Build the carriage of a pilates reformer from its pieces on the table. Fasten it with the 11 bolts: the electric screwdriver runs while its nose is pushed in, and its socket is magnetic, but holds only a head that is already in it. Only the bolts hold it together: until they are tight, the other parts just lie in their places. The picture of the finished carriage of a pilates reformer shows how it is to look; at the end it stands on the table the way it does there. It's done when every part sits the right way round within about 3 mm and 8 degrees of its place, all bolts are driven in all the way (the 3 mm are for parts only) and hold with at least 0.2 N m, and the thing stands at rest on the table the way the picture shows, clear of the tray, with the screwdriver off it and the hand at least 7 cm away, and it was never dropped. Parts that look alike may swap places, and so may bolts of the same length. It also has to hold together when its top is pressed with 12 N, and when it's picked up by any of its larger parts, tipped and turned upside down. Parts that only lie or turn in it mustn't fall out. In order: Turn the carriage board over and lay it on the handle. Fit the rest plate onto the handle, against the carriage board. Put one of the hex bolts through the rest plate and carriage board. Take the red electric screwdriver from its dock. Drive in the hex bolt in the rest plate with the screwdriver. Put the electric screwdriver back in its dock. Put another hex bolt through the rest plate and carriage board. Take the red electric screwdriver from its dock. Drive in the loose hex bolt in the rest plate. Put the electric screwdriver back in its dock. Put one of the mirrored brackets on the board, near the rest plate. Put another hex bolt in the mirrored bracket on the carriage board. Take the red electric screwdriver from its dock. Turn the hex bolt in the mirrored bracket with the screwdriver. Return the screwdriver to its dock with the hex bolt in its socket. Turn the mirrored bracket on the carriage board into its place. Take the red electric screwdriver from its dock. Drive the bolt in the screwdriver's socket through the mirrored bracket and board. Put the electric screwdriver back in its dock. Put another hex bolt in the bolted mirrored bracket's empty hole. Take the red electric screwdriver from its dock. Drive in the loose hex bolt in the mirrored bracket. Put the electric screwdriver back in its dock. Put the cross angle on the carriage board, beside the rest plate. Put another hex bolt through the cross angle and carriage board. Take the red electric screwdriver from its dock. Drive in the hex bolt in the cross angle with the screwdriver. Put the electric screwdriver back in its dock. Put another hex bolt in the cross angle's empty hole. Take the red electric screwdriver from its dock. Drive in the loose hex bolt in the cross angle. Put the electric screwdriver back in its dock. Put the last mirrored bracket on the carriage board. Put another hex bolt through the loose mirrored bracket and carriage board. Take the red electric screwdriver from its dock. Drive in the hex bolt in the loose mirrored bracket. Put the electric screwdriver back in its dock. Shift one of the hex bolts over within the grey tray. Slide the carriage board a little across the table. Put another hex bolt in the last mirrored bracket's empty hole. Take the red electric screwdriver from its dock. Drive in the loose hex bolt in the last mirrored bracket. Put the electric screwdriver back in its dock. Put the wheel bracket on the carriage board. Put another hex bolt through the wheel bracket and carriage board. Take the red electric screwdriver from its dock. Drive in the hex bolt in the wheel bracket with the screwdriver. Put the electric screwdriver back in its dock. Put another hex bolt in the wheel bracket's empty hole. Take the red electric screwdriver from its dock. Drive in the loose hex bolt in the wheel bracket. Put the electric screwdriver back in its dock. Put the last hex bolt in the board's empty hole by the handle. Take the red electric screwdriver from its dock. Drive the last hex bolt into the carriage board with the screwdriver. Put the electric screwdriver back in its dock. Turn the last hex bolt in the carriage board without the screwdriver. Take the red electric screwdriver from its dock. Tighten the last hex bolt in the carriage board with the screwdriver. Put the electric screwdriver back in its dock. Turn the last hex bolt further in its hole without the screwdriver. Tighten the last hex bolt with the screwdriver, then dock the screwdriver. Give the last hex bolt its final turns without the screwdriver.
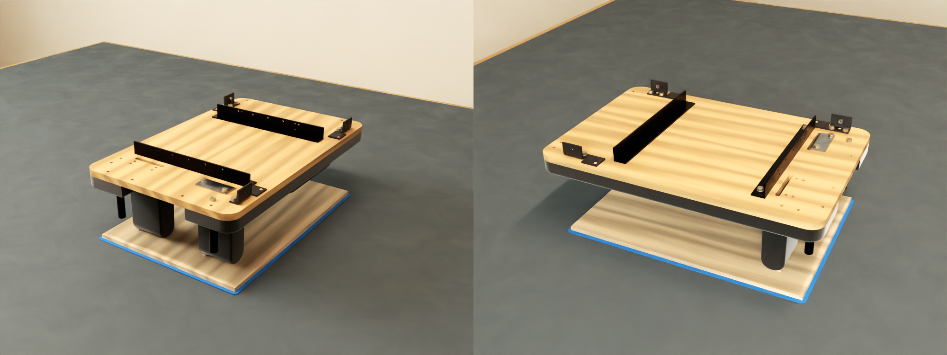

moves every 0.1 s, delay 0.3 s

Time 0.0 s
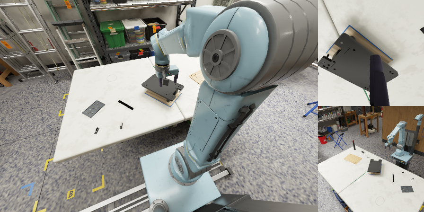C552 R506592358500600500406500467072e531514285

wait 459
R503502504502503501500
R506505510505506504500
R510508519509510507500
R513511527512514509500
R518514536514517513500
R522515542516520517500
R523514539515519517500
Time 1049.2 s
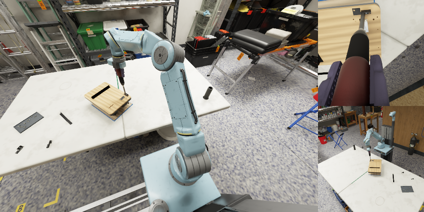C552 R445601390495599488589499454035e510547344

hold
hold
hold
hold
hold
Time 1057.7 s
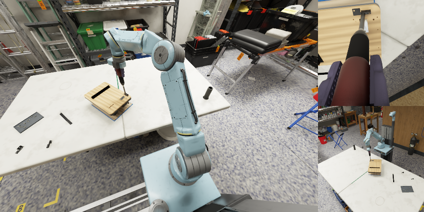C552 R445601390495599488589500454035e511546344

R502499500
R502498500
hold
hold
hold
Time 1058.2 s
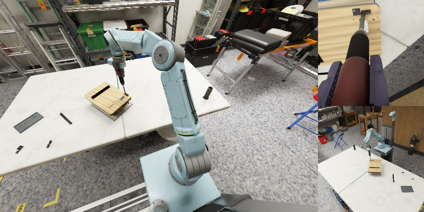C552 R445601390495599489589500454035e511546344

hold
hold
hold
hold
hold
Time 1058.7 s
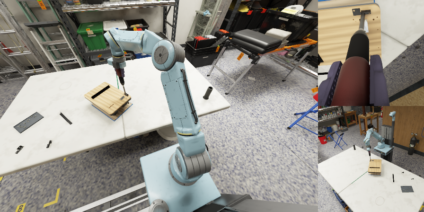C552 R445601390495599488589500454035e511546344

hold
hold
hold
R502497500
R502496500
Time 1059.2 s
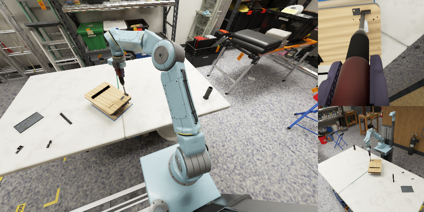C552 R445601390495599488589500454035e511546344

hold
hold
hold
hold
hold
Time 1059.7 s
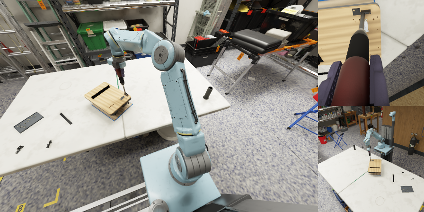C552 R445600390495599489589500454035e511546344

hold
hold
hold
hold
R502497500
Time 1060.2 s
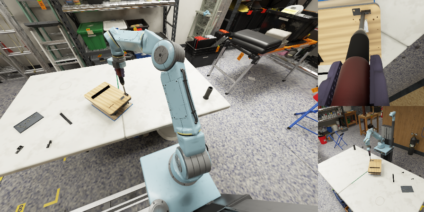C552 R445600390495599488589499454035e511546344

hold
hold
hold
hold
hold
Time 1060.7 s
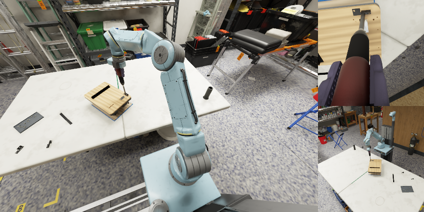C552 R445600390495599489589499454035e511546344

hold
hold
hold
hold
hold
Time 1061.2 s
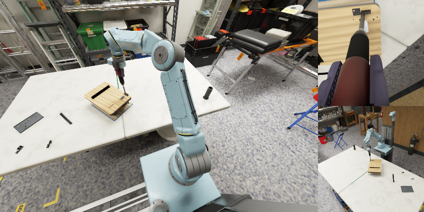C552 R445600390495599489589499454035e511546344

hold
hold
hold
hold
hold
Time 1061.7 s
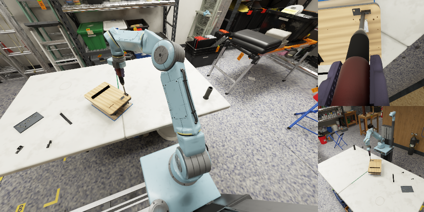C552 R445600390495599488589500454035e511546344

hold
hold
R503500500
R503501501
hold
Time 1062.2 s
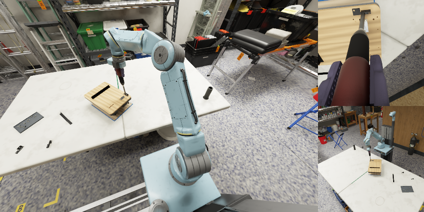C552 R445600390495599489589499454035e511546344

hold
hold
hold
hold
hold
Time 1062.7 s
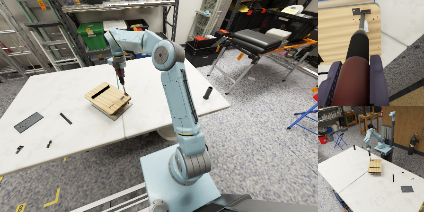C552 R445601391494599488589500454035e511546344

R502500500
hold
hold
hold
hold
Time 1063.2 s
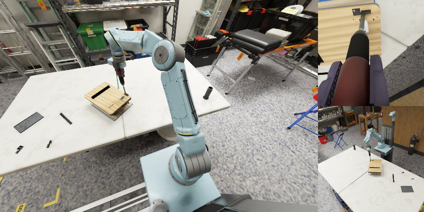C552 R446601390494599489589500454035e511546344

hold
hold
hold
hold
hold
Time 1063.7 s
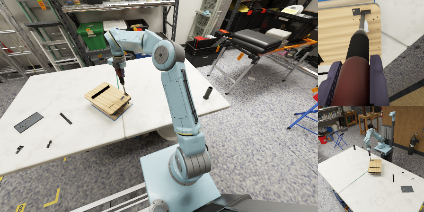C552 R446601390494599489589500454035e511546344

hold
hold
hold
hold
hold
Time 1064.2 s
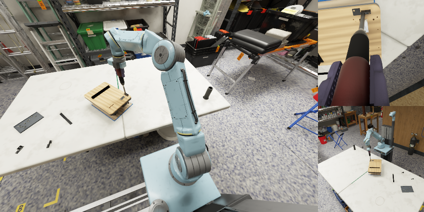C552 R446601390494599489589500454035e511546344

hold
hold
hold
hold
hold
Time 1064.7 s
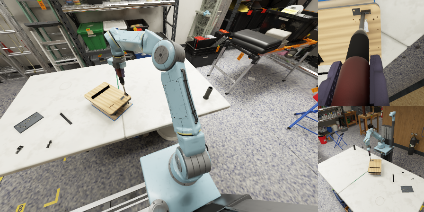C552 R446601390494599488589500454035e511546344

hold
hold
hold
hold
hold
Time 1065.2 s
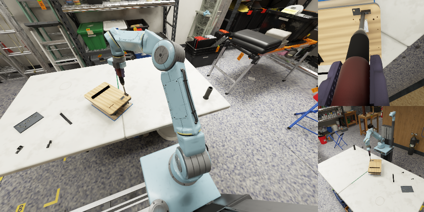C552 R446601391494599488589500454035e511546344

hold
hold
hold
hold
hold
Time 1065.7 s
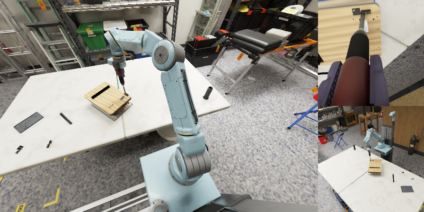C552 R446601390494599488589500454035e511546344

hold
hold
hold
R502500500501500498500
R501500500
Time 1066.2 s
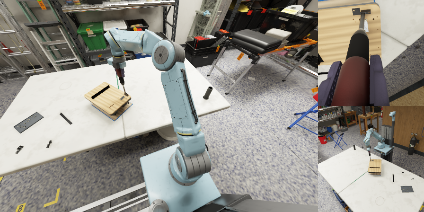C552 R446601390494599488589500454035e511546344

R500500500500500498500
R500500499
hold
hold
R501500499500500499500
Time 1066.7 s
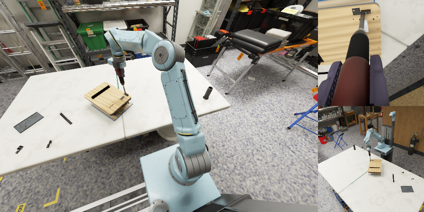C552 R445601391494599488589500454035e511546344

hold
hold
R500500500
hold
hold
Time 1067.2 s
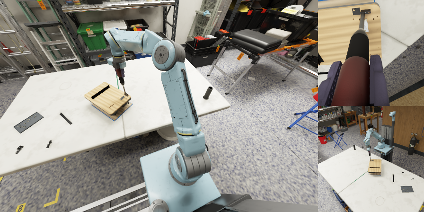C552 R445601390494599489589500454035e511546344

hold
hold
hold
hold
hold
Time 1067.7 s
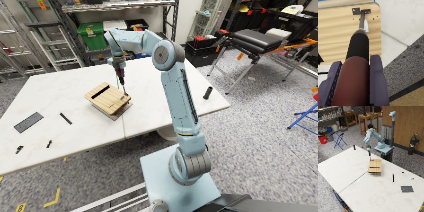C552 R445601390494599488589500454035e511546344

hold
hold
hold
hold
hold
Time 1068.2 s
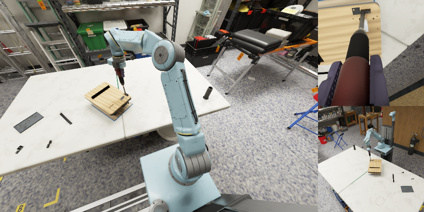C552 R445601390494599488589500454035e511546344

R500500499501500499500
R499500498502500498500
R498500497
R498500497503500497500
hold
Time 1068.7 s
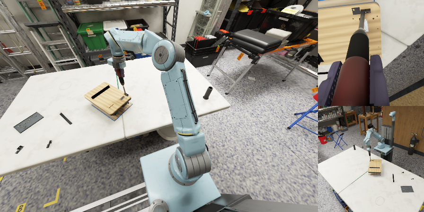C552 R445601390494599488589500454035e511546344

hold
R500501499
hold
hold
hold
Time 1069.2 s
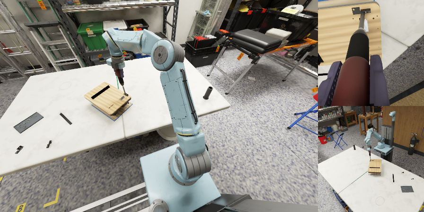C552 R444600389495599490589499454035e510546343

hold
hold
hold
R500501500501499499500
R501501501500499499500
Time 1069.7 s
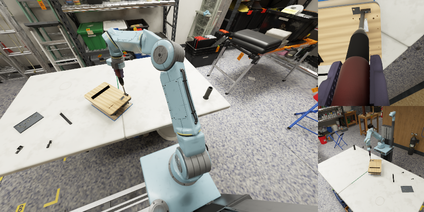C552 R444600389496599490589499454035e510545343

R502501502500500500500
R502501503499500500500
R502501503
hold
hold
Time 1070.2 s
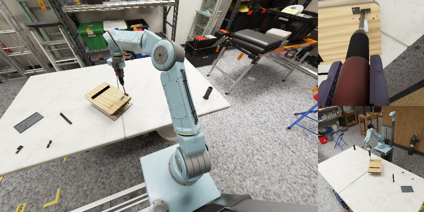C552 R445601390495599489589500454035e510546344

hold
hold
hold
hold
hold
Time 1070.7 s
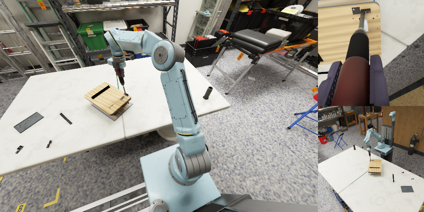C552 R445601390494599488589499454035e510547344

hold
R499500500
R498500501500500497500
R497500502
R497501502499500497500
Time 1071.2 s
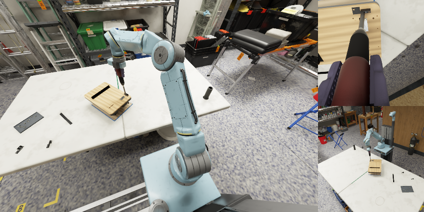C552 R445601390494599487589499454035e510547344

hold
hold
hold
hold
hold
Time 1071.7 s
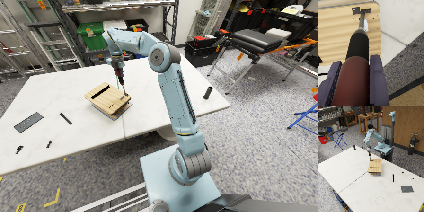C552 R444601391497599486589496454035e507549345

hold
hold
hold
R500501500501500499500
R501501499501500500500
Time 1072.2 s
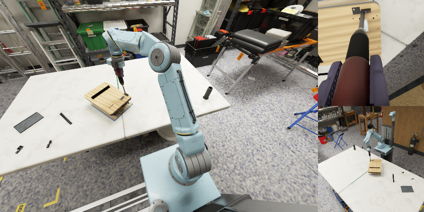C552 R444601391497599486589496454035e507549345

R502501499502500500500
R502501498502500501500
R502500499
R501500499
hold
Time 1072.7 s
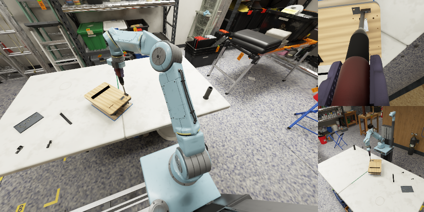C552 R445601391495599487589498454035e509548345

hold
hold
hold
hold
hold
